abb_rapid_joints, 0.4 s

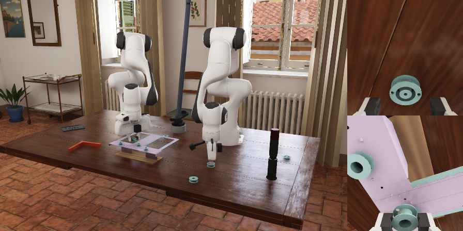R joints 59 24 -20 125 14 33 -38, 499 -11 109, 0 0 -100, -92 40 0, 27. L joints -7 15 1 160 -1 6 -71, 427 398 36, 0 0 -100, -91 -41 0, 57. Camera 1797 916 669, -85 -45 -27, -46 89 -1
T_ROB_R: MoveAbsJ [59.2,23.8,-20.1,124.9,14.5,33.5,-37.8], vmax, fine, tool0;
T_ROB_R: g_MoveTo 27.5;
T_ROB_L: MoveAbsJ [-7.0,14.9,0.7,159.5,-0.9,5.7,-70.9], vmax, fine, tool0;
T_ROB_L: g_MoveTo 56.6;

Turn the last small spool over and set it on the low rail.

T_ROB_R: MoveAbsJ [59.1,23.7,-20.1,125.0,14.6,33.4,-37.9], vmax, fine, tool0;
T_ROB_R: g_MoveTo 22.6;
T_ROB_L: MoveAbsJ [-6.4,15.6,0.1,159.3,-1.2,5.2,-70.5], vmax, fine, tool0;
